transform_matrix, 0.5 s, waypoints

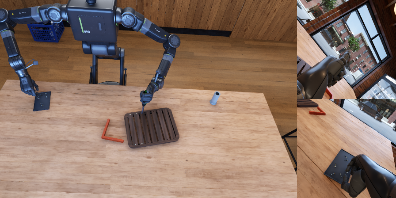R 373 -355 798, -13 18 -98, 96 27 -8, 4, tips 18 33 106, 18 61 108, 6 43 74, -10 40 66, -21 39 59. L 492 299 975, 39 -89 23, -88 -43 -18, 0, tips 65 -95 79, 21 -37 71, 5 -33 68, -11 -28 63, -28 -39 73. Base. Camera 1212 330 1881, -61 3 -79, -2 100 6
right matrix: -0.245 0.961 -0.130 0.373 0.947 0.266 0.180 -0.355 0.208 -0.079 -0.975 0.798; gripper: 0.004; thumb: 0.018 0.033 0.106; index: 0.018 0.061 0.108; middle: 0.006 0.043 0.074; ring: -0.010 0.040 0.066; little: -0.021 0.039 0.059
left matrix: -0.255 -0.883 0.393 0.492 0.130 -0.434 -0.891 0.299 0.958 -0.176 0.225 0.975; gripper: 0.000; thumb: 0.065 -0.095 0.079; index: 0.021 -0.037 0.071; middle: 0.005 -0.033 0.068; ring: -0.011 -0.028 0.063; little: -0.028 -0.039 0.073
base: 0.000 0.000 0.000

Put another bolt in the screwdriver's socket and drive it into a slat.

right matrix: -0.150 0.986 -0.072 0.371 0.967 0.162 0.197 -0.351 0.206 -0.040 -0.978 0.783; little: -0.022 0.039 0.059
left matrix: -0.400 -0.854 0.333 0.462 0.364 -0.482 -0.797 0.348 0.841 -0.198 0.504 0.976; thumb: 0.064 -0.095 0.079; index: 0.022 -0.040 0.067; middle: 0.005 -0.036 0.062; ring: -0.011 -0.031 0.058; little: -0.028 -0.039 0.070
